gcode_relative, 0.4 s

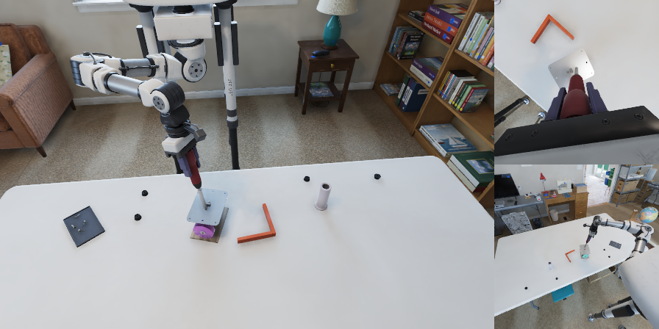R 711 16 264, 15 14 -98, 86 -50 7, 37. Base. Camera 1331 127 851, -72 6 -69, 9 100 -1

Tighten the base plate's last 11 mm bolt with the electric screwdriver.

G91 G1 X0.4 Y0.0 Z-1.8 A0.0 B0.0 C0.0 S0.4
